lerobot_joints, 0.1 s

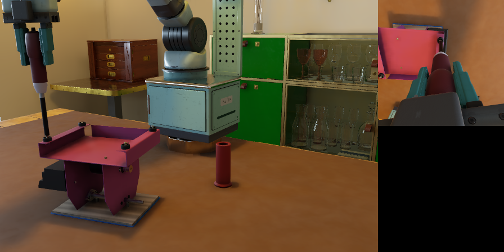R joints -3 42 3 65 -2 74 -25, 588 14 351, -1 0 -100, 51 -86 0, 36. Camera 1062 734 417, -79 -56 -26, -57 82 -2
{"j1.pos": -2.5, "j2.pos": 41.5, "j3.pos": 3.3, "j4.pos": 64.7, "j5.pos": -2.3, "j6.pos": 74.4, "j7.pos": -24.9, "grip.pos": 39}

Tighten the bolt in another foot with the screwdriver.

{"j1.pos": -2.6, "j2.pos": 41.4, "j3.pos": 3.3, "j4.pos": 65.6, "j5.pos": -2.4, "j6.pos": 73.1, "j7.pos": -24.8, "grip.pos": 29}
